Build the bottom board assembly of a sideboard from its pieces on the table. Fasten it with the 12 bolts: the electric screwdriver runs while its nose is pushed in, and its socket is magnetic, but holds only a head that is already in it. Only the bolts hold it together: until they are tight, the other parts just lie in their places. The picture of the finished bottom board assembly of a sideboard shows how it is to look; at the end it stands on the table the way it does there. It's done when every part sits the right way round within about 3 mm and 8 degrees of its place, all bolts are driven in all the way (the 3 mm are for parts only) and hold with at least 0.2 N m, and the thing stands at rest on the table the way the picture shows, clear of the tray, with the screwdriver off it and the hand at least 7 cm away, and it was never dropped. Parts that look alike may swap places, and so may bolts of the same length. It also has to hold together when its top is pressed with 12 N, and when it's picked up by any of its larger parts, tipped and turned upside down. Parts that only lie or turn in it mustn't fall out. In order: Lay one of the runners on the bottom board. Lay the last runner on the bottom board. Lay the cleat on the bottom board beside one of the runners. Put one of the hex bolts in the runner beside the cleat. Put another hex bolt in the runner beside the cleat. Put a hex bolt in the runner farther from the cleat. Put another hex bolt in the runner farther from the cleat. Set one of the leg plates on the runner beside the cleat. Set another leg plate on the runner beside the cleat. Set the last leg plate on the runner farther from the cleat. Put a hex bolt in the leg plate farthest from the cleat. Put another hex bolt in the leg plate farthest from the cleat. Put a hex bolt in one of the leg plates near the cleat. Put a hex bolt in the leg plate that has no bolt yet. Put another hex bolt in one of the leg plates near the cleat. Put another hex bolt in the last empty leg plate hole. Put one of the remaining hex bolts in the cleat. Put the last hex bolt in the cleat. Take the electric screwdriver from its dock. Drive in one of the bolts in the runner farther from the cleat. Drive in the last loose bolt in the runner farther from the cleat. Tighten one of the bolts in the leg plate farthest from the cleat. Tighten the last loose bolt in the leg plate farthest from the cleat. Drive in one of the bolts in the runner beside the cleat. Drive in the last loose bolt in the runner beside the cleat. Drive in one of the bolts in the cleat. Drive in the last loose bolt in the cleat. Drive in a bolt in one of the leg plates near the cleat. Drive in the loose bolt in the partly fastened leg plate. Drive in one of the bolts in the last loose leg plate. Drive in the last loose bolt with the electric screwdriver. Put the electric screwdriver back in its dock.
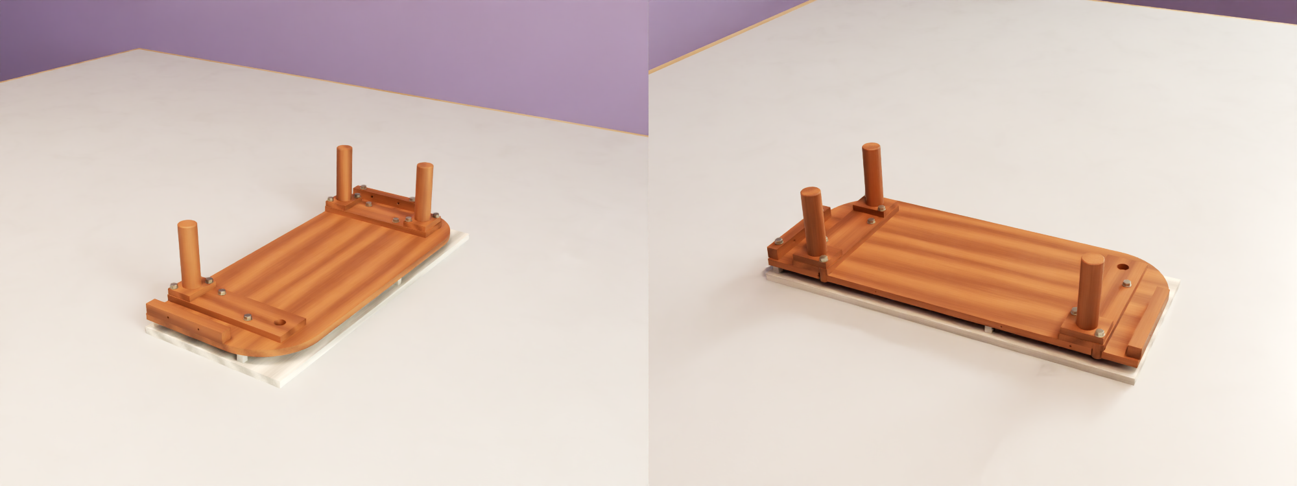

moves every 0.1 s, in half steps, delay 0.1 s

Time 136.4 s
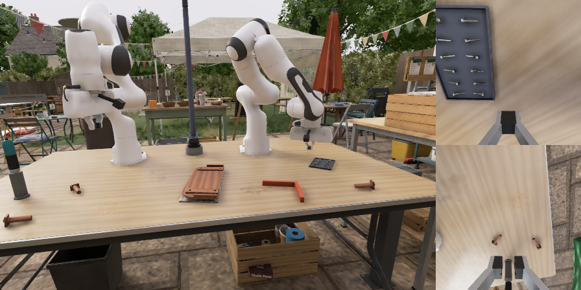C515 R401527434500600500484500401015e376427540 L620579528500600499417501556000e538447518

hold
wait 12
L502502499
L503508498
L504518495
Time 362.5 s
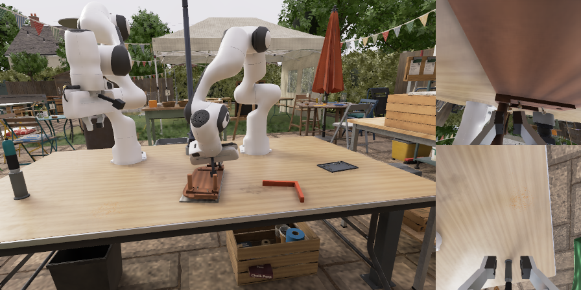C515 R401527434500600500484500401031e376427540 L500579483520580556402515513011e536447519

L517452493
L537452496500492496500
L555458499499484489500
L573464503497472483500
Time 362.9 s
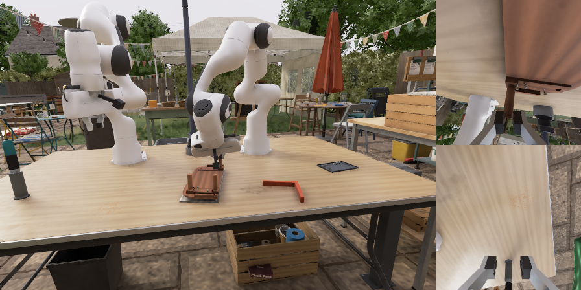C515 R401527434500600500484500401031e376427540 L504570482519580556402516511011e539443524

L583472504494462478500
L590478505493454472500
L589482507495448466500
L588488506495446466500
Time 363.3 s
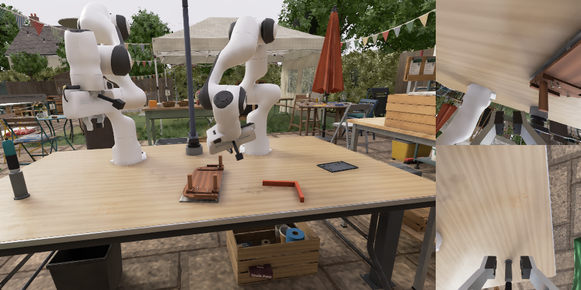C515 R401527434500600500484500401031e376427540 L521564483516580558406531485011e546437530

L587492504494448464500
L587494504496448463500
L585496505497448465500
L588498506498448464500
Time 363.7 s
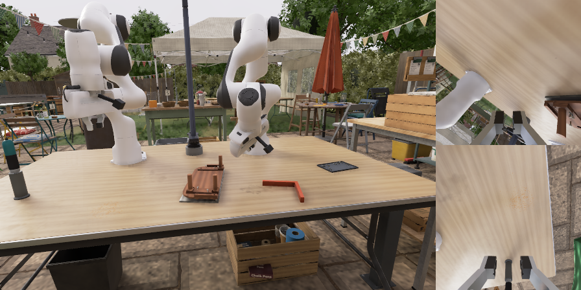C515 R401527434500600500484500401031e376427540 L539562484513578561430551450011e551434534

L588496506498448464500
L591496506497448463500
L591500506499448462500
L591504506501448461500
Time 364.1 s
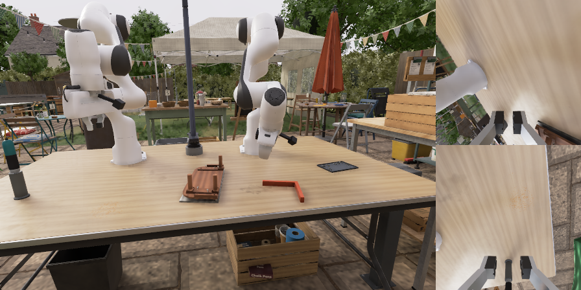C515 R401527434500600500484500401031e376427540 L557561485509577564469563428011e556434535

L591504506501448461500
L591504506501448461500
L589504507501448461500e512508484
L589508507504448461500
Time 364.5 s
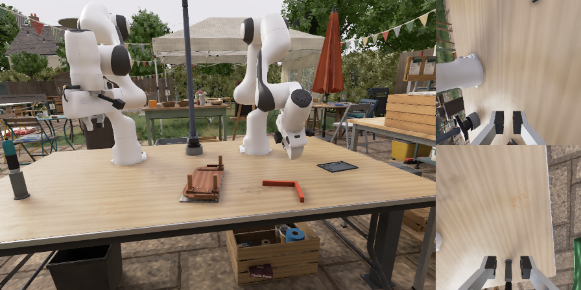C515 R401527434500600500484500401031e376427540 L576562487504574567517565426011e560435532

L590510509505450460500
L589512507505450460500
L587512504505452460500
L587516504507452459500
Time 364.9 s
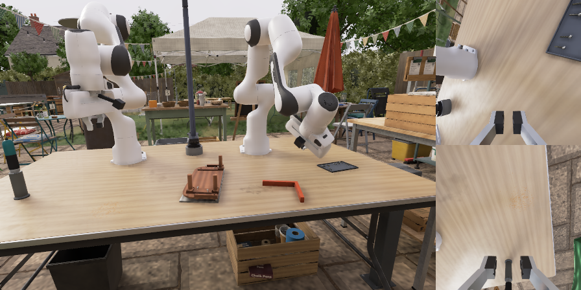C515 R401527434500600500484500401031e376427540 L595564489499572570561556443011e563438527

L586518507507452459500
L586520507509452458500
L585520505510452460500
L584526506510454460500
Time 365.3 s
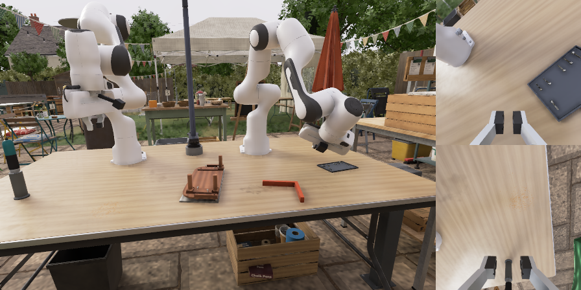C515 R401527434500600500484500401031e376427540 L613567490494569572590535474011e567444519

L584532506511456462500
L581536505511462466500
L575538504508468473500e524560452
L564534503505480481500
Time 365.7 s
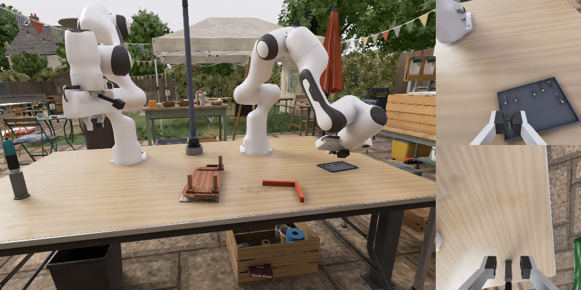C515 R401527434500600500484500401031e376427540 L631573491488566575599510507011e572454508

L549528502503488489500
L532518500502496495500
L516512500
L504506500
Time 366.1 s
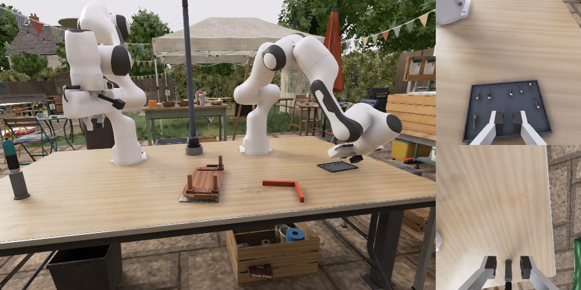C515 R401527434500600500484500401031e376427540 L642579492485565575598500519011e576463502

hold
L500500500
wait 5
L500500500500498500500
hold
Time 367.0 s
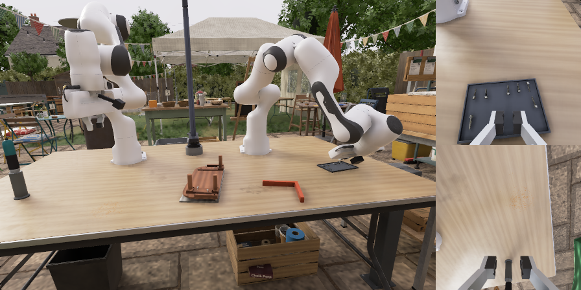C515 R401527434500600500484500401031e376427540 L642580492486565575598500518011e577464502

hold
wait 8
L499502503
L498506505
L498514513500498500500
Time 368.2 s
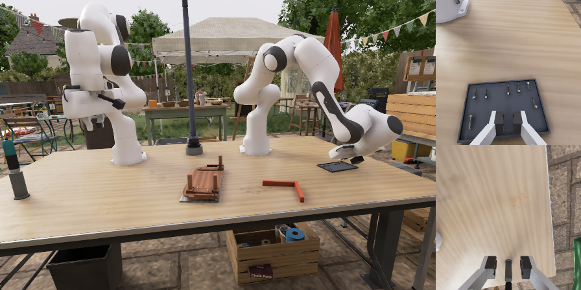C515 R401527434500600500484500401031e376427540 L642580492486565575598500519011e577464502

L497522523500496500500
L497528531500496500500
L495528532500496500500
L493524529
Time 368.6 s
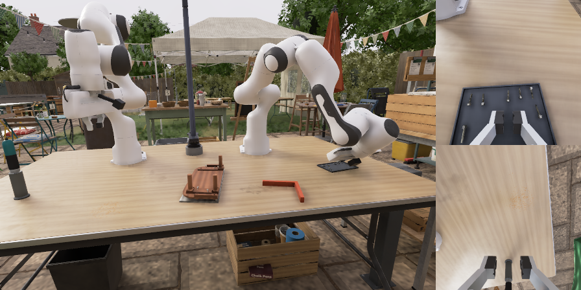C515 R401527434500600500484500401031e376427540 L642584496484565575598500521011e578465502

L494518522500498500500
L495512516
L499508510
L500504504
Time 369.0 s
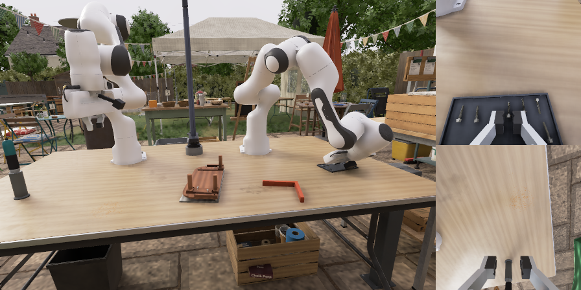C515 R401527434500600500484500401031e376427540 L641588501483564575597500523011e578466501

L499502503
hold
hold
L500500500500500500489
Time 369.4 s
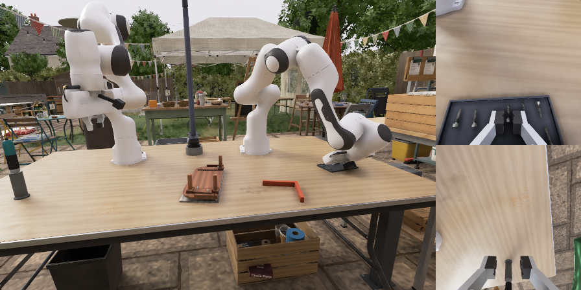C515 R401527434500600500484500401031e376427540 L640589502483564575597500523011e578466501

hold
hold
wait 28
L500498500
L500494500
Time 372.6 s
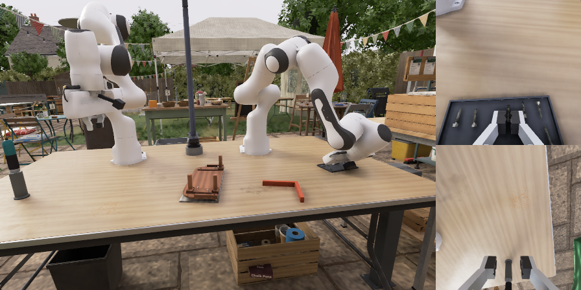C515 R401527434500600500484500401031e376427540 L640589502483564575597500523006e578466501

L499484498
L497476495
L490466487498500501500
L483460478497502504500
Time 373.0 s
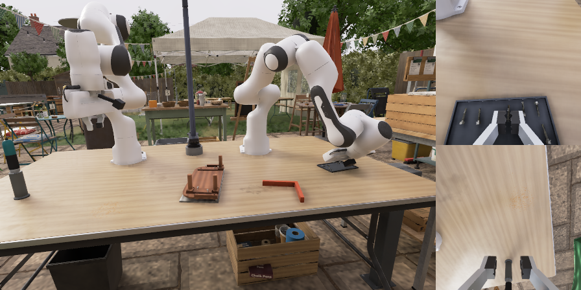C515 R401527434500600500484500401031e376427540 L640585501483564574597500523006e578464502

L468456463495504507500
L455456452491508512500
L444458445486512519500
L435462442480514525500
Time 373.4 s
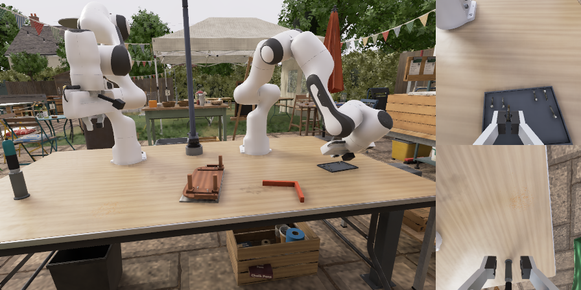C515 R401527434500600500484500401031e376427540 L633576493482567572598507518006e575457507

L425466444475518530500
L420466447470520533500
L414470452468522534500e482458542
L410474459468524532500
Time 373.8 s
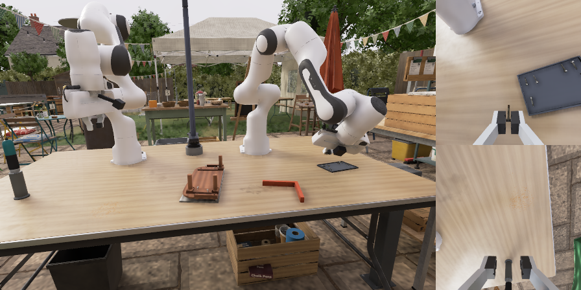C515 R401527434500600500484500401031e376427539 L617569482476575561595530501006e572448514

L404480464467526530500
L402480468465526531500
L397482473464526530500
L395482476463526528500
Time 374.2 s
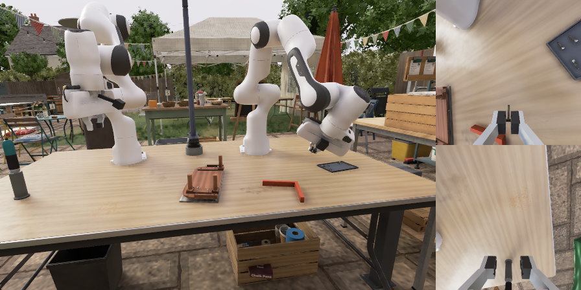C515 R401527434500600500484500401031e376427539 L597565474469582548584547473006e568440523

L392484483461528529500
L393486489460528527500
L391490494461528524500
L391492497460530523500
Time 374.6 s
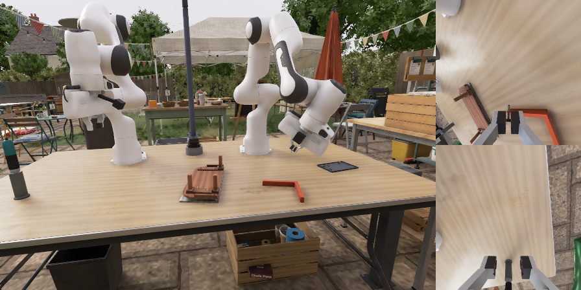C515 R401527434500600500484500401031e376427539 L575561471461587532566550444006e565434534

L389494503459530521500
L392494508458528519500
L393496514459528516500
L395496518459528516500
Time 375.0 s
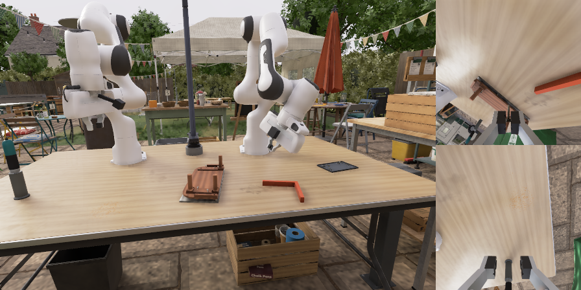C515 R401527434500600500484500401031e376427539 L552560471455588515544537418006e561430544

L396496524458528515500
L399496529458528512500
L401500537460528511500
L408504545462526510500
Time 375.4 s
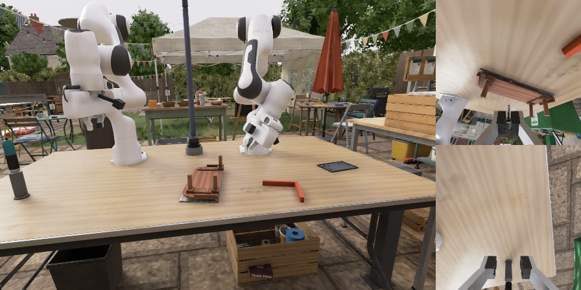C515 R401527434500600500484500401031e376427540 L530559476448586499522513403006e557428552

L417506551467522507500
L425510554472518504500
L438522549481512504500
L454534540490508503500
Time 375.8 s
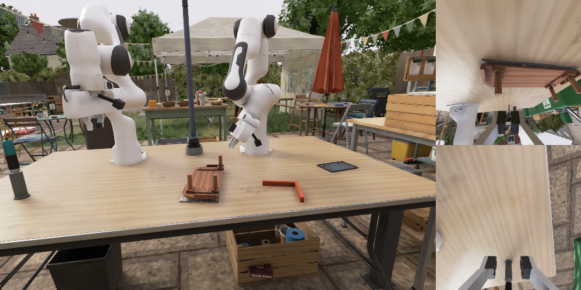C515 R401527434500600500484500401031e376427540 L513561487444582487507490401006e553427558

L472544527
L485546513
L496540505
L499530503500500500500
